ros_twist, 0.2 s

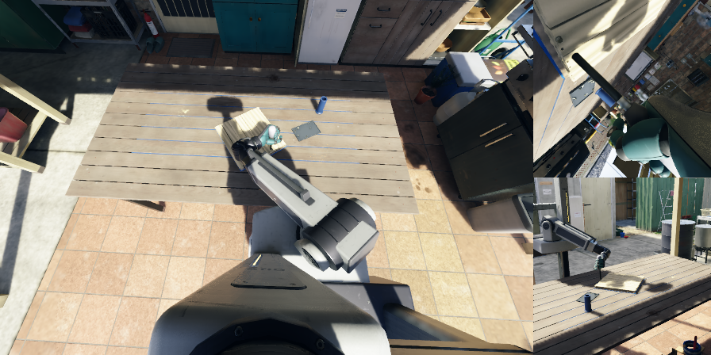R 506 103 156, 1 -100 -6, 99 2 -15, 0, tips 35 65 101, 18 32 74, 5 29 74, -8 26 68, -20 27 69. Base. Camera 9 174 884, 36 1 -93, 3 -100 0

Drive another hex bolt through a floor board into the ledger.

twist: {linear: {x: 0.127, y: -0.094, z: 0.019}, angular: {x: 0.00, y: -0.16, z: 0.42}}
gripper: {position: 0.000}
thumb: {thumb_x: 0.000, thumb_y: 0.000, thumb_z: 0.000}
index: {index_x: 0.000, index_y: 0.000, index_z: 0.000}
middle: {middle_x: 0.000, middle_y: 0.000, middle_z: 0.000}
ring: {ring_x: 0.000, ring_y: 0.000, ring_z: 0.000}
little: {little_x: 0.000, little_y: 0.000, little_z: 0.000}
cmd_vel: {linear: {x: 0.000, y: 0.000}, angular: {z: 0.00}}
